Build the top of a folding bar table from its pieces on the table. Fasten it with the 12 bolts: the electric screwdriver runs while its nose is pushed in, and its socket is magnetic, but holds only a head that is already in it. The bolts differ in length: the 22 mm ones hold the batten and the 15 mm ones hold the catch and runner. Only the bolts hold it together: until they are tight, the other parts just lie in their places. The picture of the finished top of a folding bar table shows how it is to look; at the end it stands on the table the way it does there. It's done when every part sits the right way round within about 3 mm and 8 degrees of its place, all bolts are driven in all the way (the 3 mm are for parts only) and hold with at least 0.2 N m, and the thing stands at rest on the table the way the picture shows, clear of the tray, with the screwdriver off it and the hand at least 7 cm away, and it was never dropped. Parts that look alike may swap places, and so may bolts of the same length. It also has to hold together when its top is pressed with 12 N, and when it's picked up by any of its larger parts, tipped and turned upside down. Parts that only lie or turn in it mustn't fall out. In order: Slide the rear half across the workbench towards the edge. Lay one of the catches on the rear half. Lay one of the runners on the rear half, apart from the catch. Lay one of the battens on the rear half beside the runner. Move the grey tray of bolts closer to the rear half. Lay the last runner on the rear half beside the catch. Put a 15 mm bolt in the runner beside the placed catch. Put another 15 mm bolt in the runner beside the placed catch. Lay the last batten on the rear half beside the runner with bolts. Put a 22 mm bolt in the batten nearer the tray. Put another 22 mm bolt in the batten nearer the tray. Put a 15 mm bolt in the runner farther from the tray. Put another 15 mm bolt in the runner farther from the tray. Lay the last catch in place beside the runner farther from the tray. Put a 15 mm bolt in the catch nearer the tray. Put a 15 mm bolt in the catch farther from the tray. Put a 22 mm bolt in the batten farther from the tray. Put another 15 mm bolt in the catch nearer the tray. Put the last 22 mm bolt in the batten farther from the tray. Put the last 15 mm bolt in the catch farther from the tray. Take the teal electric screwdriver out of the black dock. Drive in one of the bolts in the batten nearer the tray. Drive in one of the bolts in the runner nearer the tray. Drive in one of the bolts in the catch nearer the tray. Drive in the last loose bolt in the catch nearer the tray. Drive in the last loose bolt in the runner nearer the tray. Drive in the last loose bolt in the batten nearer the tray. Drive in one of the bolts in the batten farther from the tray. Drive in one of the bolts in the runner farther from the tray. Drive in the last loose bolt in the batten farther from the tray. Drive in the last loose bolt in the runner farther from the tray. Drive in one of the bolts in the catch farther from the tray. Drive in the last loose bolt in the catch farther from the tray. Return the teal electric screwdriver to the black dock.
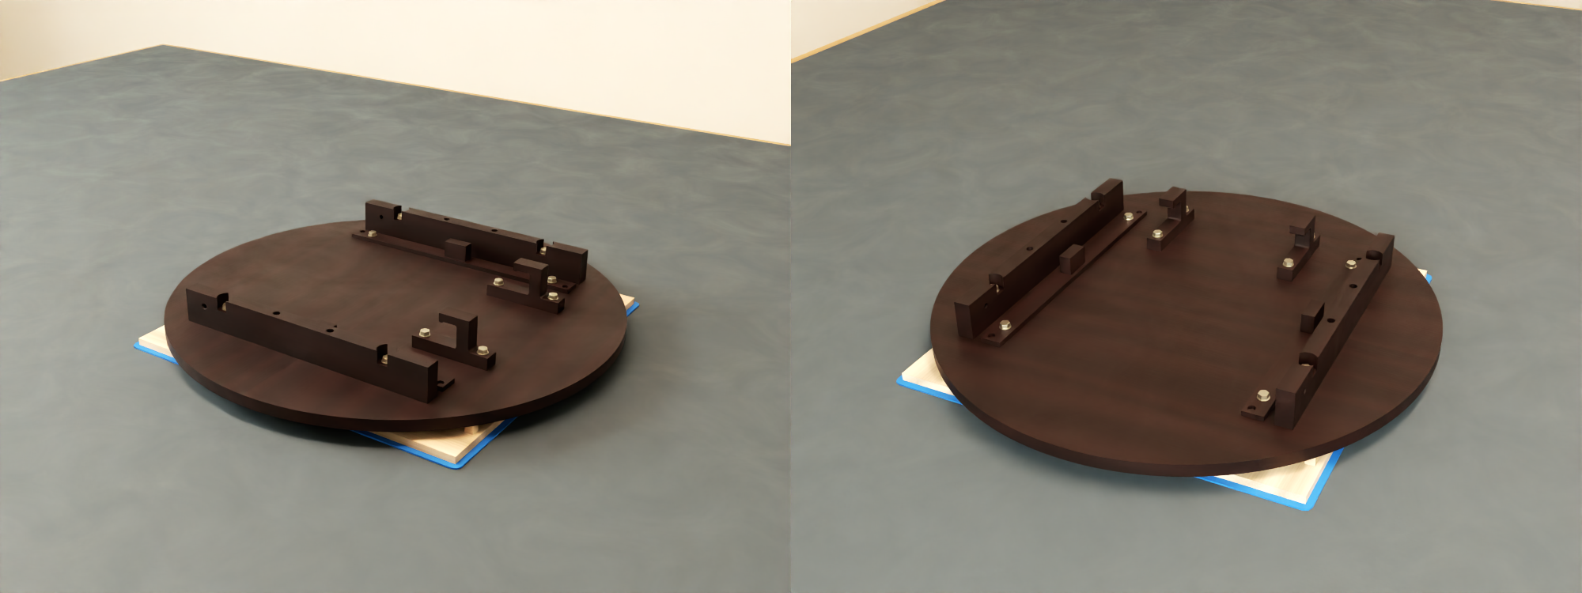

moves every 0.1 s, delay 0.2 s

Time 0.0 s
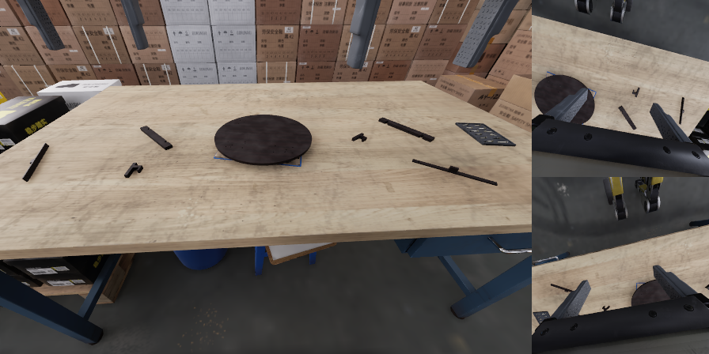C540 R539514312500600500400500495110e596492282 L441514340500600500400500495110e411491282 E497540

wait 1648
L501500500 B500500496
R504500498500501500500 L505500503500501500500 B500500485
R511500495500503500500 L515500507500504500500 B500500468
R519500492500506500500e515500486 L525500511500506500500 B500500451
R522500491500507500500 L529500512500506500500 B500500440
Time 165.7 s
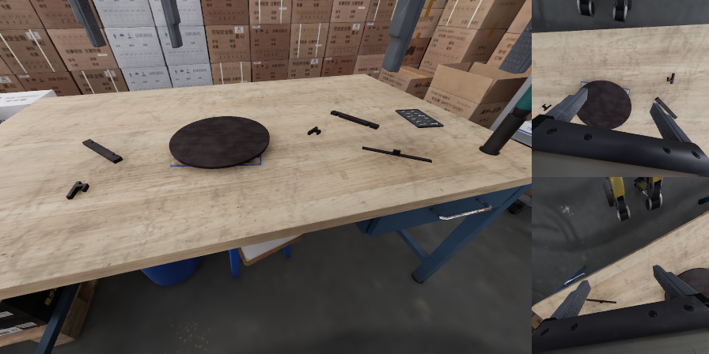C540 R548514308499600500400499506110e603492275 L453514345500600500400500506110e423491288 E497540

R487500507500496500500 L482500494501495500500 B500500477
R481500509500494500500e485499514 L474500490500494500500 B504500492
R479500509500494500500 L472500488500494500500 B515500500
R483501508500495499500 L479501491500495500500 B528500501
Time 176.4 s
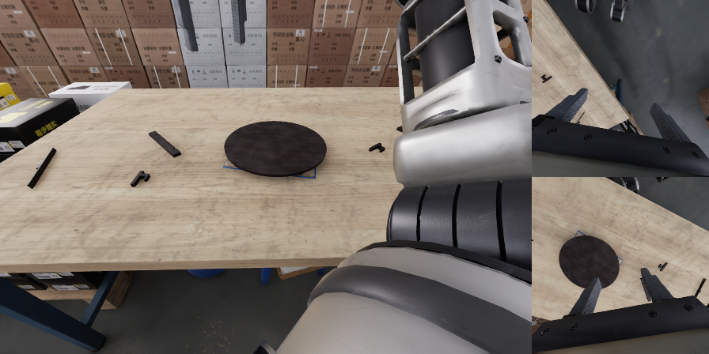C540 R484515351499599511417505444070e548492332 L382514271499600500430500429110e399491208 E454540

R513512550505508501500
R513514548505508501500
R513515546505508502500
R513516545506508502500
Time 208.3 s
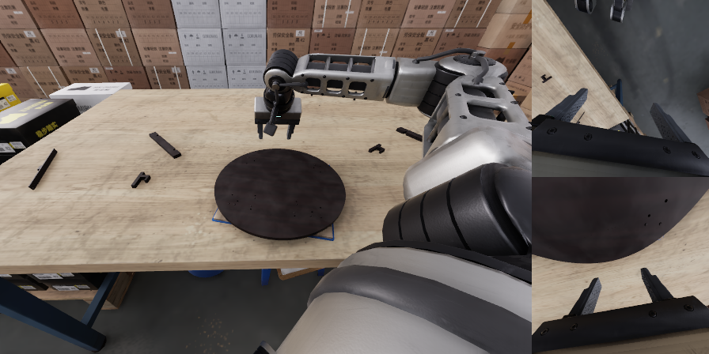C540 R506574387497590544400495503070e574525335 L382515271499600500430500429110e399491208 E454540

R471495490495511514500e489492504
R470497489495512514500
R471497489494512513500
R471498489493512513500
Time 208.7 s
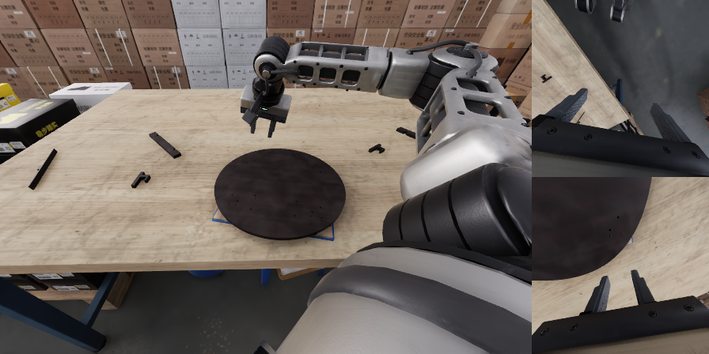C540 R495570383486591540405477520035e570521337 L381514271499600500430500429110e399491208 E454540

R472498488493512513500
R472499488493511513500
R472500488492511512500
R472500488491512512500
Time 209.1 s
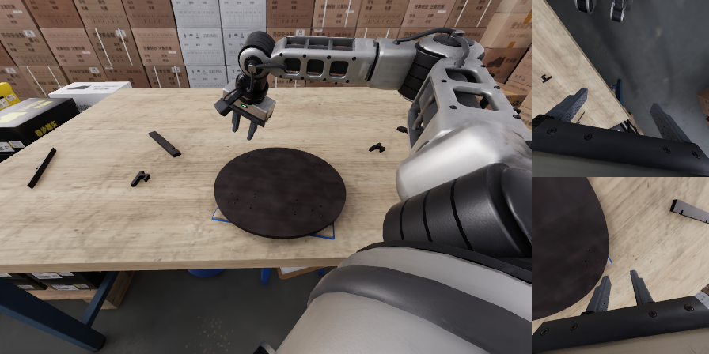C540 R482568378475591534417462540035e565520339 L382513271499600500430500429110e399491208 E454540

R472500489491512512500
R472501489491511512500
R471501490491511511500e486496504
R470501490490511511500
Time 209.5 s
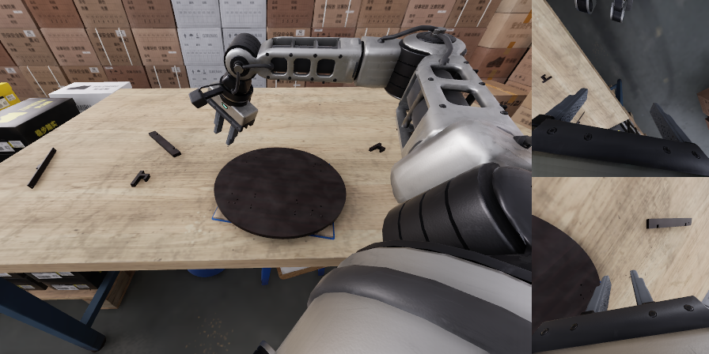C540 R470569373465589528433455559035e559520341 L382514271499600500430500429110e399491208 E454540

R470500490490511511500
R472501490489511511500
R472500489489511510500
R472501488488511510500
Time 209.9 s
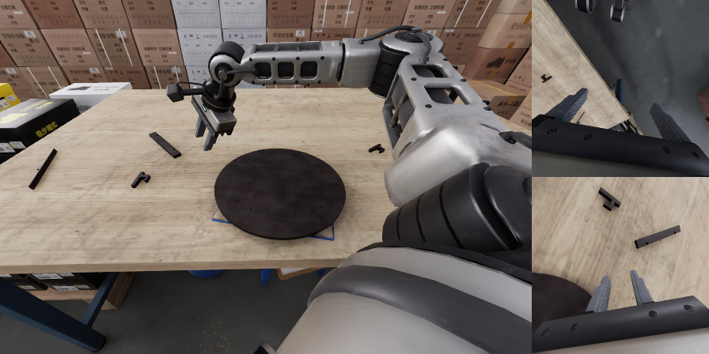C540 R457570369454586521452456576035e552520342 L381514271499600500430500429110e399491208 E454540

R472501488488510510500
R473502488488510509500
R472503489487510509500e484501501
R472503489487510509500
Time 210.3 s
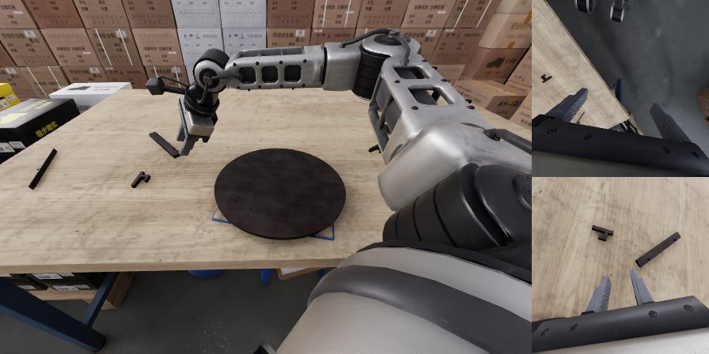C540 R445570364445582514471465589035e546521344 L382514271499600500430500429110e399491208 E454540

R472502489487510508500
R473504488486509508500
R475508489486509508500
R479512491487508507500
